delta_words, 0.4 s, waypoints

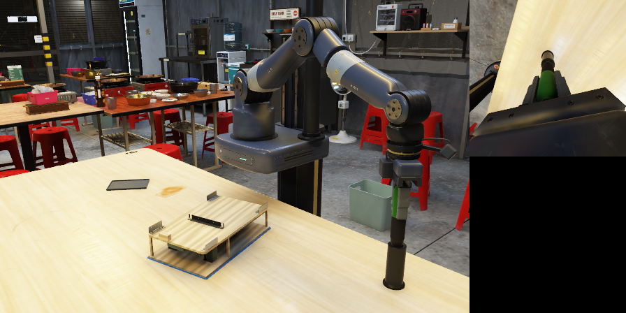R 344 390 857, 1 100 -1, -9 -1 -100, 30. Base. Camera 1332, -1 29 96, 100 3 0

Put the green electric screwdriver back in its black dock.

R right 1 down 3 near 1 cw 1 close 30 B500500500
